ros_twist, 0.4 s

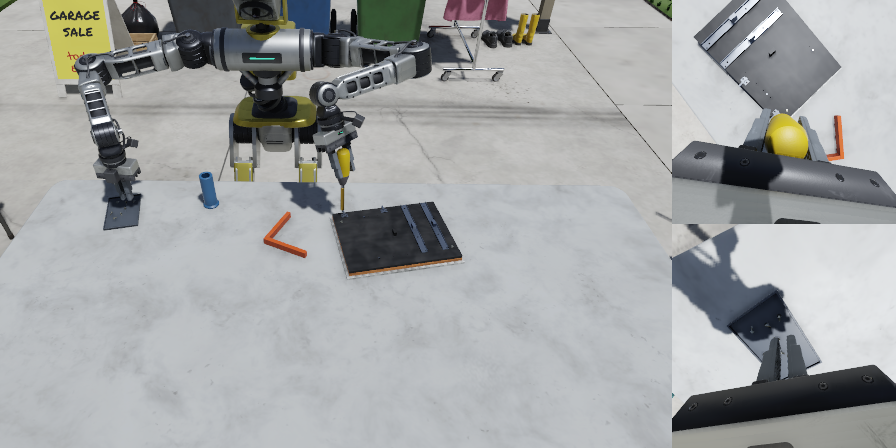R 399 -396 50, 0 0 -100, 12 99 0, 10. L 459 247 189, 26 26 -93, 71 -70 0, 37. Base. Camera 1570 227 978, -75 0 -66, -1 100 0

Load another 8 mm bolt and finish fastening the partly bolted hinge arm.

right_twist: {linear: {x: 0.000, y: 0.000, z: 0.000}, angular: {x: 0.00, y: 0.00, z: 0.00}}
right_gripper: {position: 0.010}
left_twist: {linear: {x: -0.002, y: 0.000, z: -0.015}, angular: {x: 0.00, y: 0.00, z: 0.00}}
left_gripper: {position: 0.027}
cmd_vel: {linear: {x: 0.000, y: 0.000}, angular: {z: 0.000}}
